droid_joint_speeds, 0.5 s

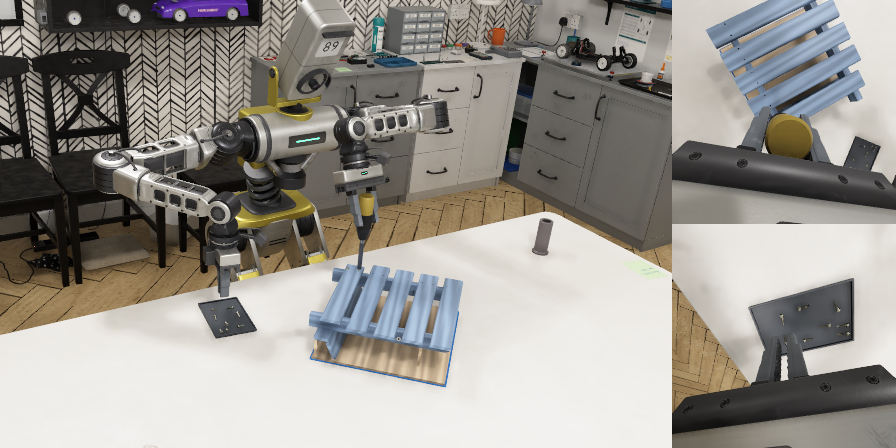R joints 46 87 -54 125 -96 85 -40, 321 -358 57, 0 0 -100, 98 -22 0, 9. L joints 110 5 -91 91 -95 89 -94, 455 -60 232, 43 0 -90, 0 -100 0, 36. Torso joints 315. Base. Camera 1645 -1066 944, -72 55 -42, 58 81 7

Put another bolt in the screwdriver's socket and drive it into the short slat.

[0.00, 0.00, 0.00, 0.00, 0.00, 0.00, 0.00, 0.91, 0.00, -0.01, 0.00, 0.00, 0.00, 0.00, 0.01, 0.76, 0.000, 0.000, 0.000, 0.000]
